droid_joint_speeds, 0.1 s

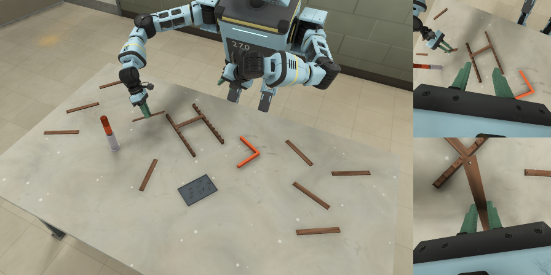R joints 101 59 -92 80 111 -56 78, 578 -343 90, 20 46 -87, 88 31 36, 20. L joints 119 25 -75 78 -57 88 -107, 512 34 362, -26 -55 -79, -32 82 -47, 44. Torso joints 426. Base. Camera 1371 359 1118, -58 -28 -76, -43 90 0

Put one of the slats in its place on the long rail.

[-0.40, -0.16, 0.37, -0.01, 0.61, 0.48, -0.20, 1.00, -0.72, 0.03, 0.39, 0.00, 0.07, -0.23, 0.02, 0.60, 0.015, 0.000, 0.000, 0.00]
